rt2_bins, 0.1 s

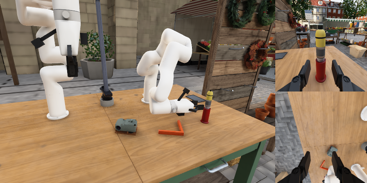R 484 -220 374, -1 -1 -100, -100 9 1, 54. L 457 428 119, 22 98 0, 98 -22 0, 54. Camera 1054 -230 480, -86 39 -33, 41 91 3

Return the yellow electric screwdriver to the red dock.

1 128 128 128 128 128 128 100 128 128 128 128 128 128 101
